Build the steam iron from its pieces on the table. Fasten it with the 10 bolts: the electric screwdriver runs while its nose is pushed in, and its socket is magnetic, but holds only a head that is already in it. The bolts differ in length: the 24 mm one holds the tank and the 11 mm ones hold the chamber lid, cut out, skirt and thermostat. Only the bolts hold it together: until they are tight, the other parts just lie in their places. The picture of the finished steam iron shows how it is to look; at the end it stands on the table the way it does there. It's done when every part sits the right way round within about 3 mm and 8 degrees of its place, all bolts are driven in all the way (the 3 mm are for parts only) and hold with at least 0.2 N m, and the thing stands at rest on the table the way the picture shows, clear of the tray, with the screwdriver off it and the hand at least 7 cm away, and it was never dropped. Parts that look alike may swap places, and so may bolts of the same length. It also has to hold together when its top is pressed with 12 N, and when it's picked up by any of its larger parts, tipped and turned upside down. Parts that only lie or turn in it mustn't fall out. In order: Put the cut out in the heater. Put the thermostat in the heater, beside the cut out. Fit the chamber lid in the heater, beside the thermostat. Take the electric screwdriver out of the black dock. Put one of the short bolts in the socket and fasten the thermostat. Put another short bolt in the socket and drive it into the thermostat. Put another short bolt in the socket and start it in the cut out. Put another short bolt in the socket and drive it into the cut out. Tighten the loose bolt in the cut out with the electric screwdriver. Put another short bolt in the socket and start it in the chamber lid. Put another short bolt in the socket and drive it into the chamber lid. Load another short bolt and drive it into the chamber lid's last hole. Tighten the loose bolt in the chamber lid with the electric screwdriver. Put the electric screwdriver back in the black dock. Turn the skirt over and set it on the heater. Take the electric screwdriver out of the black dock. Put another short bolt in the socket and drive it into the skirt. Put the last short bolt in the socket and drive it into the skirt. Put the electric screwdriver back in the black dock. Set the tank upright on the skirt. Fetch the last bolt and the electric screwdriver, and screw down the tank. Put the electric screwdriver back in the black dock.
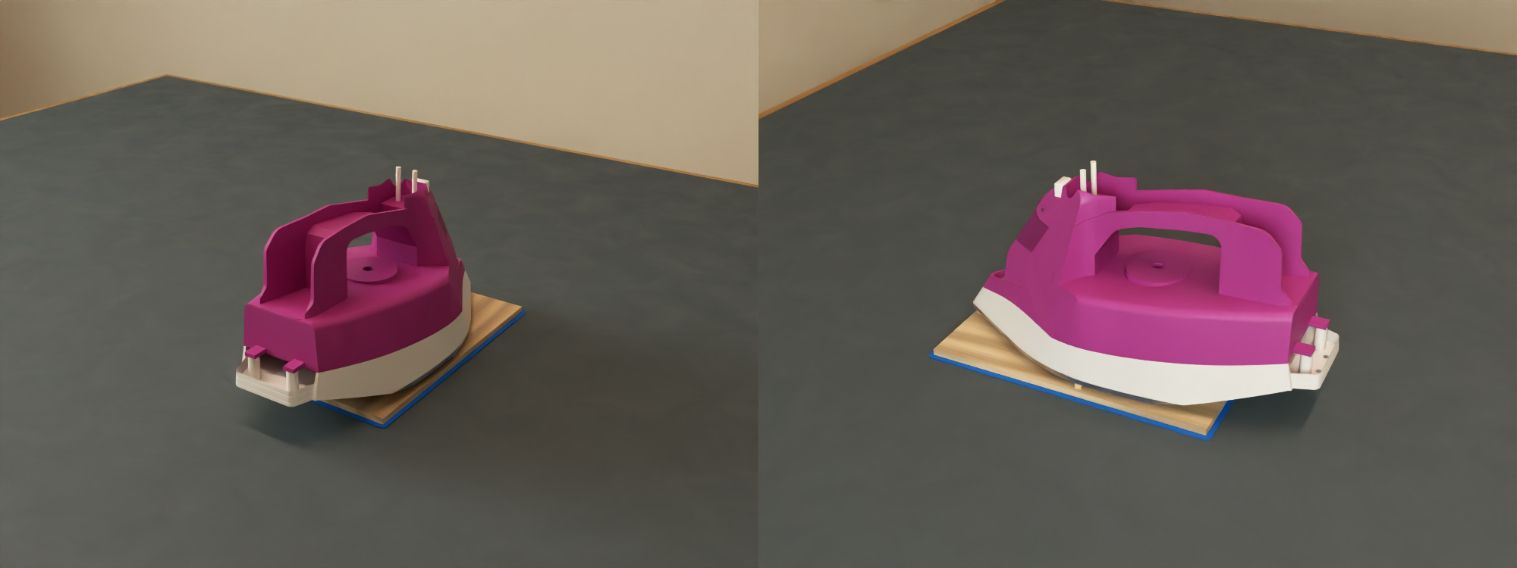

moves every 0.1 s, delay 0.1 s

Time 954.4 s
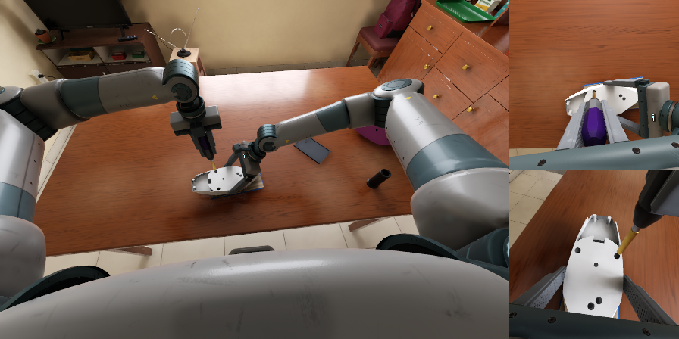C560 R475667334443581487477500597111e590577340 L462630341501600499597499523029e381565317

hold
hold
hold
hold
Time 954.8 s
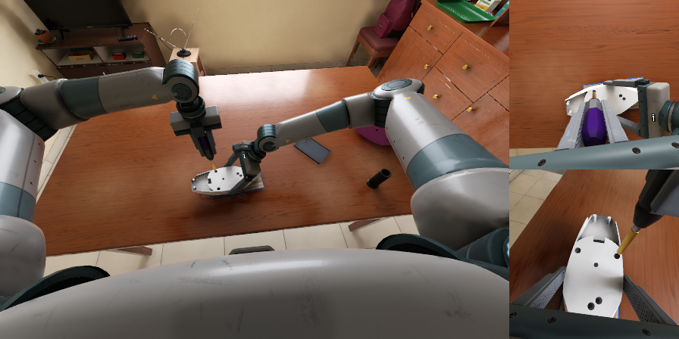C560 R475667334443581487477500597111e590577340 L462630341501600499597499523029e381565317

hold
hold
hold
hold
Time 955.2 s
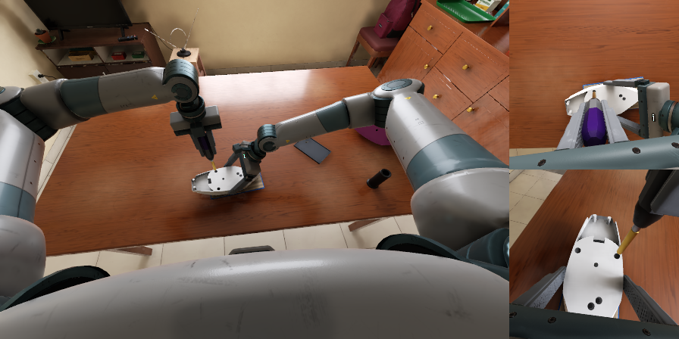C560 R475667334443581487477500597111e590577340 L462630341501600499597499523029e381565317

hold
hold
hold
hold
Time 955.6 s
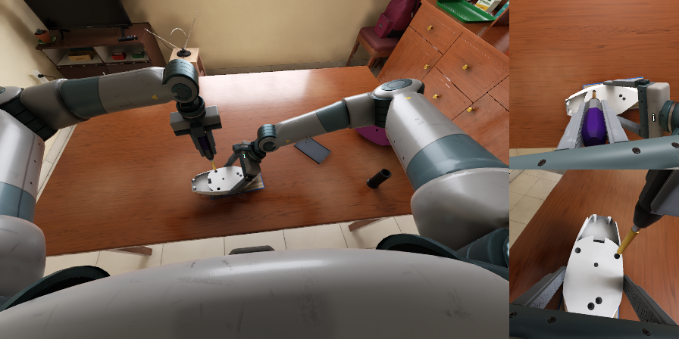C560 R475667334443581487477500597111e591577340 L462630341501600499597499523029e381565317

hold
hold
hold
hold
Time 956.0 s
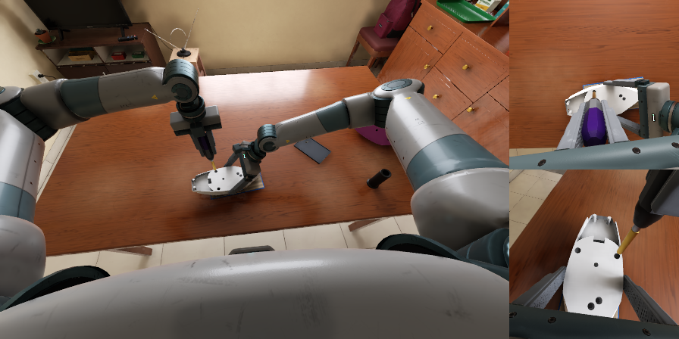C560 R475667334443581487477500597111e591577340 L462630341501600499597499523029e381565317

hold
hold
hold
hold
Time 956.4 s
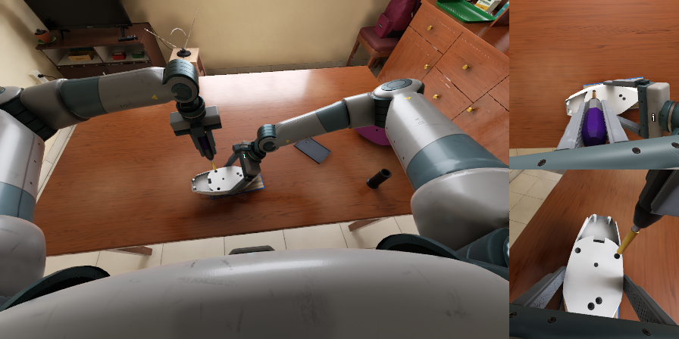C560 R475667334443581487477500597111e591577340 L462630341501600499597499523029e381565317

hold
hold
hold
hold
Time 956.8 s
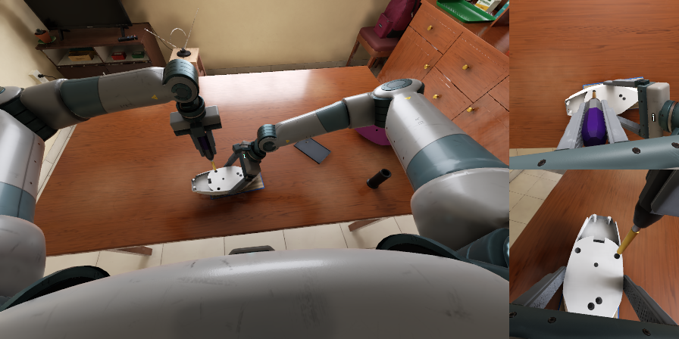C560 R475667334443581487477500597111e590577340 L462630341501600499597499523029e381565317

hold
hold
hold
hold
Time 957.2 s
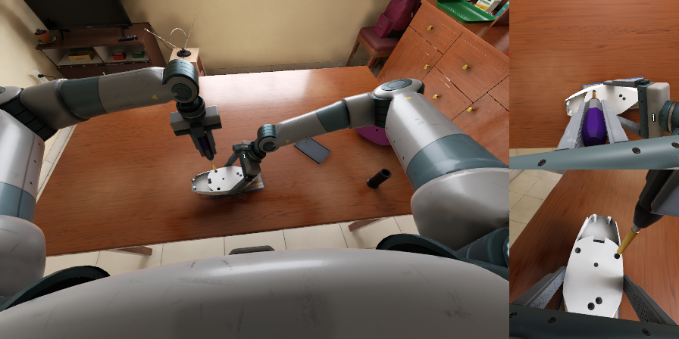C560 R475667334443581487477500597111e591577340 L462630341501600499597499523029e381565317

hold
hold
hold
hold
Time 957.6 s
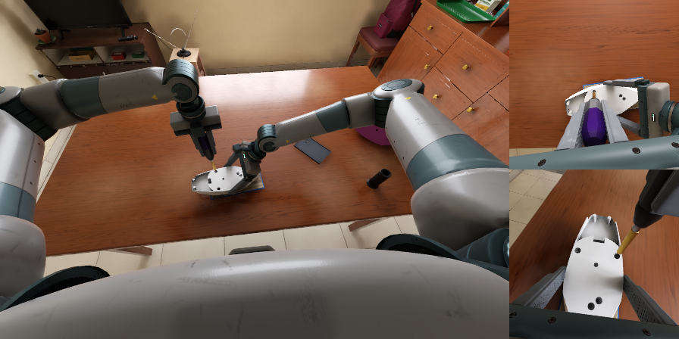C560 R475667334443581487477500597111e591577340 L462630341501600499597499523029e381565317

R501504497
R501502498
R500500498499501499517
R500499498
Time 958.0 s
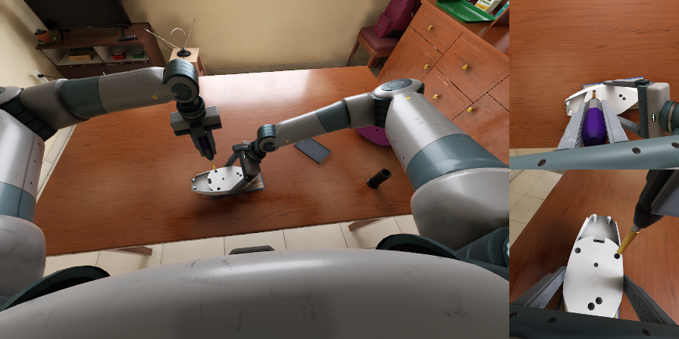C560 R475667334444582487477499597111e590577340 L462630341501600499597499523029e381565317

hold
hold
hold
hold
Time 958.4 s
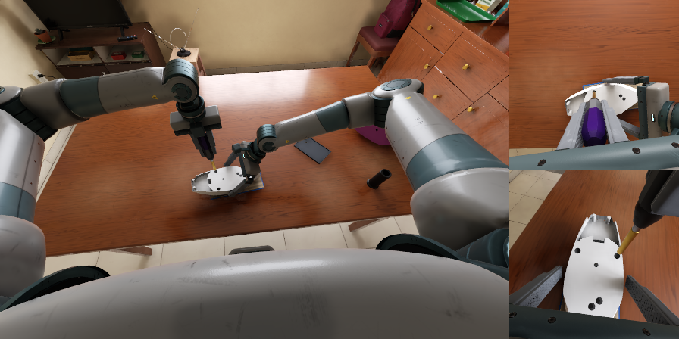C560 R475667333444582487478500598128e590577339 L462630341501600499597499523029e381565317

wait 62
R501498499
R506491500e503490502
R513483502
R523475507501500498500
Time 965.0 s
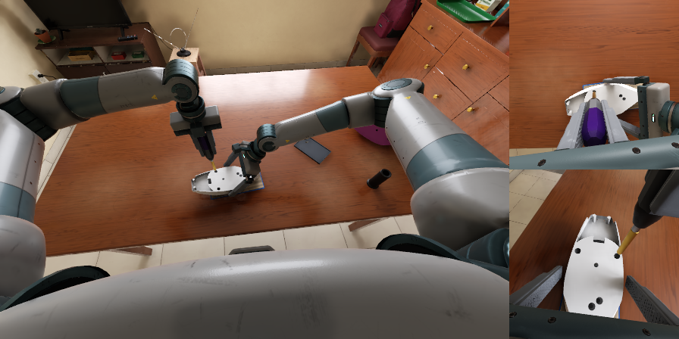C560 R475666333444582487478501598128e591576340 L462630341501600499597499523029e381565317

R533472512501500496500
R544474520502500493500
R552480526502499490460
R557487531503499486460e521466497
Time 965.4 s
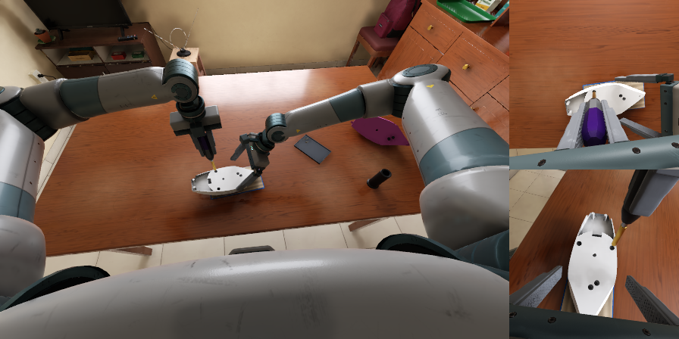C560 R485658337447584488478500598128e598567339 L462630341501600499597499523029e381565317

R559491533504499484460
R560495535505500481460
R561498535505500478460e501469502
R562499536506500475460 Le501499500
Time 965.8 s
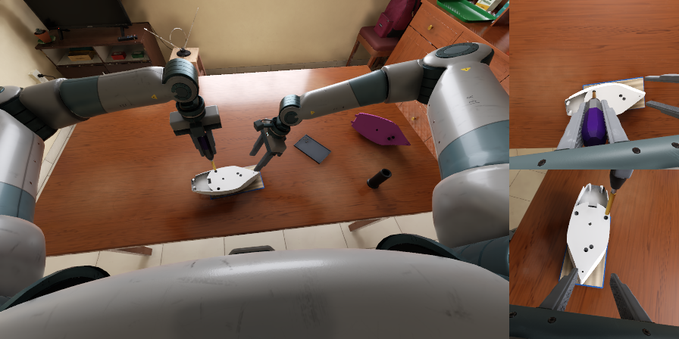C560 R504654348462592491477500597049e605556338 L462629341501600499597499523029e381565317

R563500536506500473469
R564500536507500472500
R565502536507500471500
R564502537507500472500
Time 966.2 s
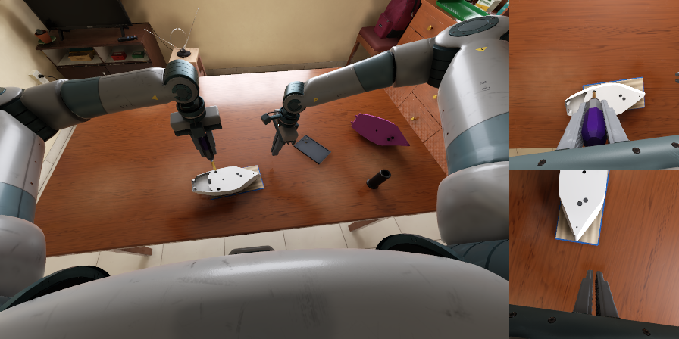C560 R525655360489599497478500597006e603546339 L462630341501600499597500523029e381566316

R562503538506500474500
R560504538506500477500e491509504
R559507537505500480500
R558511536505499483500e503525499
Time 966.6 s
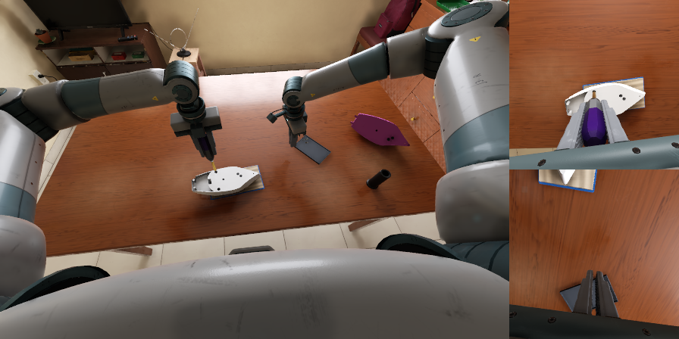C560 R546657373519598504478500597006e599543341 L462631341501600499597499523029e381566316

R556516533504499485500e503527499
R545521527504500488500 Le500502501
R533523520503500491500e494524501
R518521511
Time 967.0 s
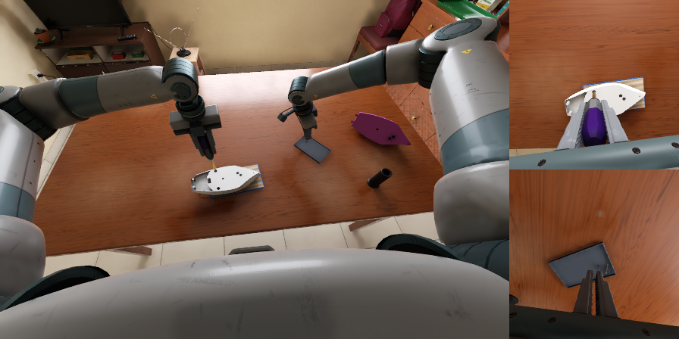C560 R565659384535593508477501597006e600549340 L462628341501600499597499523029e381565317

R508519504
R502514500
R500508500
hold
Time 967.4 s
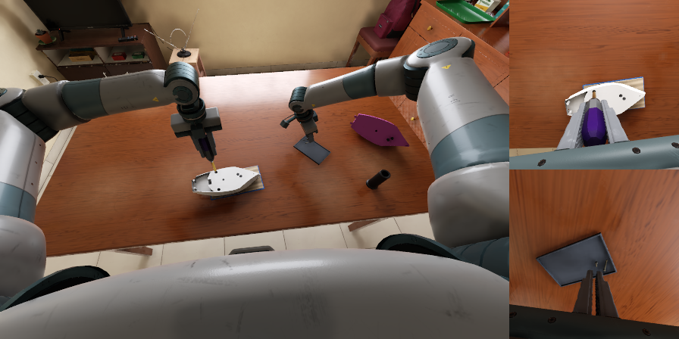C560 R569669387540591509477500597006e598557340 L462631341501600499597500523029e381566316

hold
hold
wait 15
R499501499
R499504499500499500500
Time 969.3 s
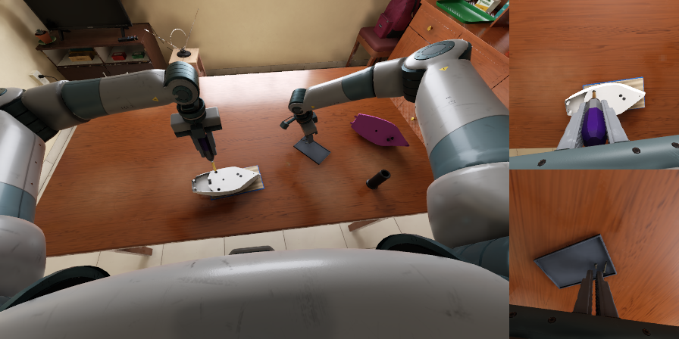C560 R569670387540591509477500597006e598557340 L462631341501600499597499523029e381566316

R498506499
R499506499
R500505499
R500504499
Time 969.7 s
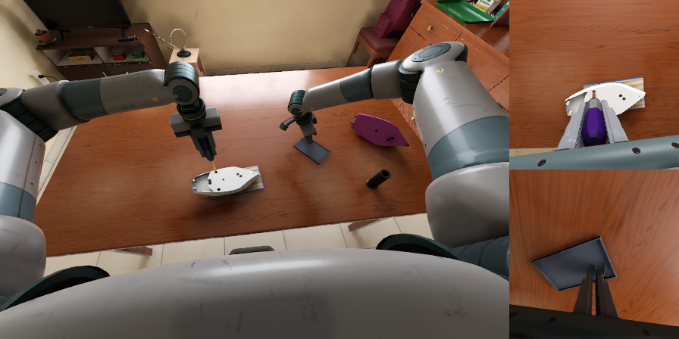C560 R569672387539591510476500597006e598559341 L462631341501600499597499523029e381566316

hold
R500500499
hold
hold
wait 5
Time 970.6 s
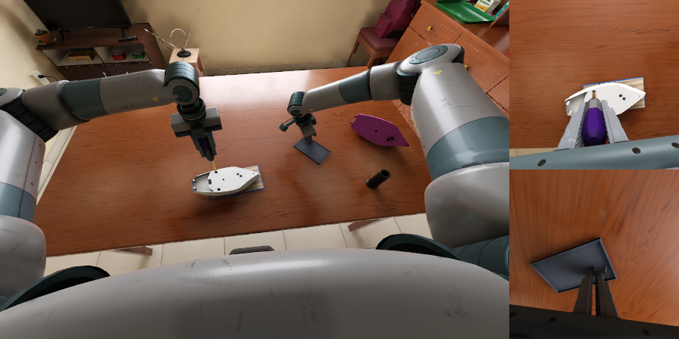C560 R569673387540591510476500597006e597559341 L462631341501600499597499523029e381566316

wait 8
R500500499500500500497
hold
hold
hold
hold
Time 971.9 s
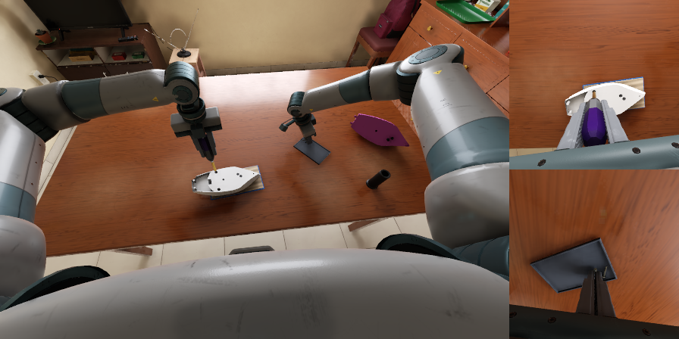C560 R569673387540591510476500597001e597559341 L462631341501600499597499523029e381566316

hold
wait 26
R500497499
R501489499
R499479497500500501500
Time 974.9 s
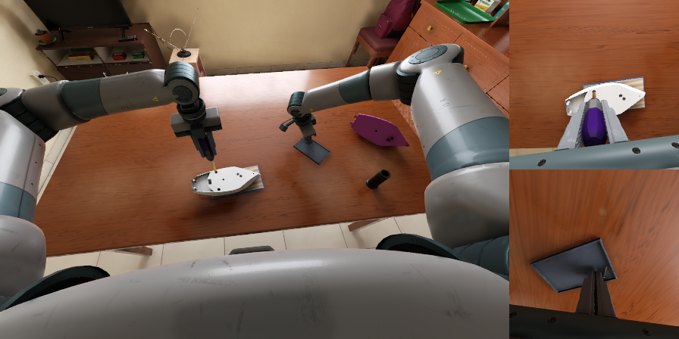C560 R569673387540591510476500597002e597559341 L462631341501600499597499523029e381566316

R494469489499500504500
R486465476497500508500 L503497497500501500500
R478467462496500513500 L510493492500503500500
R471474451495500517500 L520487486500507500500
